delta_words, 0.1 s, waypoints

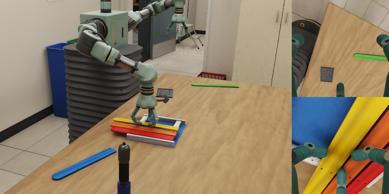R 16 632 1386, -1 100 -3, -31 -3 -95, 43, tips 0 -33 134, 23 16 132, -23 16 132. L 222 369 2258, 0 100 1, 85 0 53, 140, tips 0 78 147, 68 -39 147, -68 -39 147. Base. Camera 1421, 1 34 94, 100 -2 0

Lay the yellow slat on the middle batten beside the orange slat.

R down 2 tipaway 1 close 14t500505498i499497499m502497499 L right 0 tipaway 0 close 1t500500500i500500500m500500500 B500500499
